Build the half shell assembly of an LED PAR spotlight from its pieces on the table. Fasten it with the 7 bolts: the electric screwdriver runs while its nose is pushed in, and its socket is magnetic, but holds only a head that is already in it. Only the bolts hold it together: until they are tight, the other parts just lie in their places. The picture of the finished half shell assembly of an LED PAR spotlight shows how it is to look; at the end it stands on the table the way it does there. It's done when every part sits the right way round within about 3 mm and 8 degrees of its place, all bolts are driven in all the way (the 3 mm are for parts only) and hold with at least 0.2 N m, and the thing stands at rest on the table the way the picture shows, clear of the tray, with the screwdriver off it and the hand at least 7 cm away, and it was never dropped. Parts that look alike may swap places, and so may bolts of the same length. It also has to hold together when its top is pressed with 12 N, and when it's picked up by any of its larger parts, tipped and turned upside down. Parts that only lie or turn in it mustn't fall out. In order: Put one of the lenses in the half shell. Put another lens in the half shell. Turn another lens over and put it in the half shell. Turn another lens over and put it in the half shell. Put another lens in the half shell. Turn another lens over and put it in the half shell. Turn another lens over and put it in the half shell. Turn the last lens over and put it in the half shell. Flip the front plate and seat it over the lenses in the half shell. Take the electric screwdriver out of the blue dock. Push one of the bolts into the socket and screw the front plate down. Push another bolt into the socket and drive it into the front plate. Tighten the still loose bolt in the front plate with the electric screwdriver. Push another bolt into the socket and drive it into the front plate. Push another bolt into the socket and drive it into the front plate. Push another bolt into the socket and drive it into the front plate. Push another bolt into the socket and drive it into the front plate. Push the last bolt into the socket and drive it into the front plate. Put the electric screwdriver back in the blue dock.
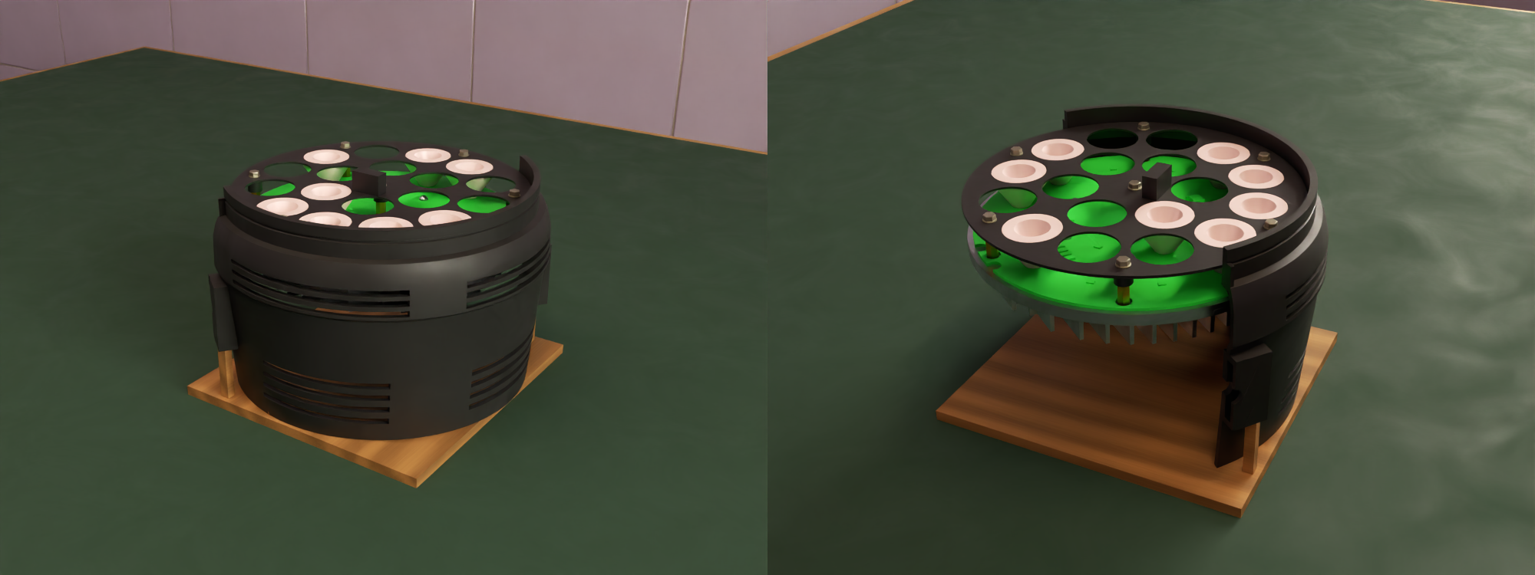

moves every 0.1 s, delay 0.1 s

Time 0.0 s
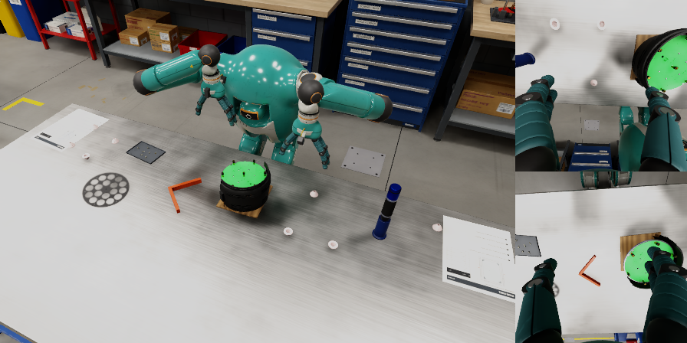C542 R461683535500600500591500459126t500425646i512574647m488574647e397658555 L537683475500600500409500541126t500575645i512426647m488426647e598656505

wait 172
R500498500 L500498500
R500494500e499492503 L500495500
R496492501500501500500t500502501i500499501m500499501e495486507 L499492503
R489492502500503500500t500506502i500496501m500496501e489483514 L499492509
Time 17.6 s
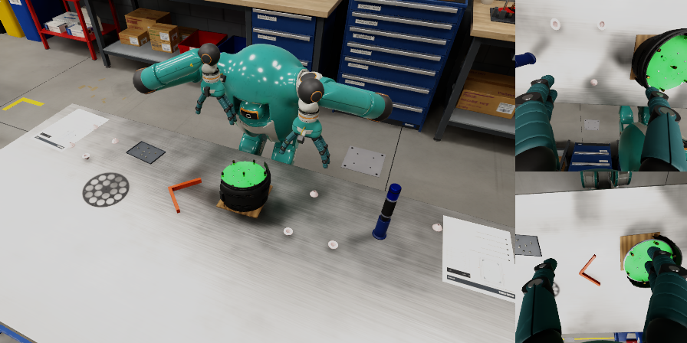C542 R460681535500600500591500458126t500425646i512574647m488574647e396655556 L537680476500600500409500541126t500575645i512426647m488426647e598654505

R478496502500506500500t500512504i500491503m500491503e481484523 L500497518
R467502503500508500500t500520505i500484504m500484504e472482535 L501501528500500501500e511496512
R458509505501511500500t500518504i500485504m500485504e468484545 L502506535
R453510506500512500500t500520502i500484503m500484503e469483551 L502506537
